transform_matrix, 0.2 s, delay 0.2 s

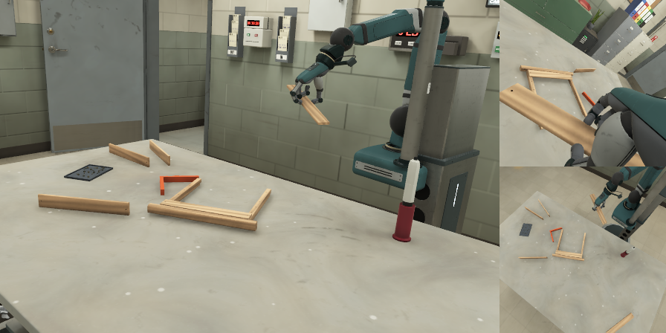R 200 392 288, -1 0 -100, 37 93 -1, 20, tips 17 23 107, 17 71 107, 6 45 63. Base. Camera -720 1463 501, 71 -65 -29, -66 -75 6
matrix: -0.929 0.370 -0.005 0.200 0.370 0.929 -0.004 0.392 0.003 -0.006 -1.000 0.288; gripper: 0.020; thumb: 0.017 0.023 0.107; index: 0.017 0.071 0.107; middle: 0.006 0.045 0.063
base: 0.000 0.000 0.000

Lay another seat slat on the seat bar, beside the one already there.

matrix: -0.934 0.356 -0.005 0.193 0.356 0.934 -0.005 0.395 0.002 -0.007 -1.000 0.287; gripper: 0.005; thumb: 0.018 0.034 0.103; index: 0.019 0.060 0.103
base: 0.054 -0.001 -0.020
